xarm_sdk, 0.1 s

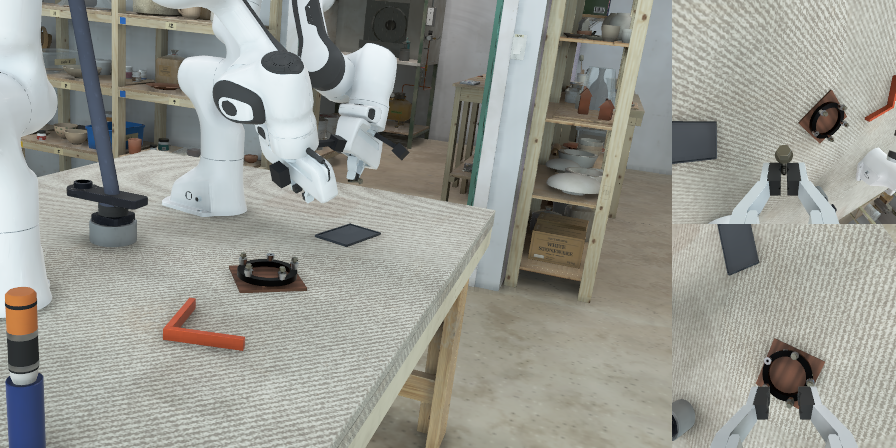R 441 2 189, 0 47 -88, 85 -46 -24, 24. L 480 188 193, 0 -37 -93, -5 -93 37, 5. Camera 952 -1217 528, -32 90 -29, 93 36 9
right.set_servo_cartesian([440.8, 1.8, 189.4, -164.6, -23.4, 55.6])
right.set_gripper_position(257)
left.set_servo_cartesian([480.1, 187.5, 192.6, 158.5, -1.2, -2.9])
left.set_gripper_position(53)

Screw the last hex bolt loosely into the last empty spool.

right.set_servo_cartesian([474.7, 7.9, 180.8, -169.8, -32.7, 71.2])
right.set_gripper_position(299)
left.set_servo_cartesian([486.6, 161.7, 192.5, 155.9, -9.8, -20.5])
left.set_gripper_position(61)
